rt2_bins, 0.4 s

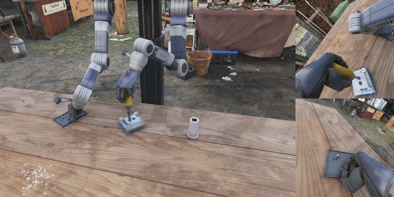R 503 -274 -2, 18 -19 -96, -73 -69 0, 0, tips 18 40 104, 19 55 106, 7 44 66, -10 41 60, -22 41 54. L 484 41 167, -4 1 -100, -87 50 4, 30, tips 16 -23 125, 23 -67 124, 7 -68 123, -10 -43 56, -22 -42 51. Base. Camera 1216 359 662, -81 -24 -54, -26 96 -4

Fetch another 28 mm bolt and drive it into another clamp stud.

0 128 128 128 128 128 128 255 128 128 128 128 128 128 128 128 128 128 128 128 128 128 128 129 129 128 131 127 128 178 129 126 128 128 127 128 128 127 129 128 129 131 128 129 131 128 128 128
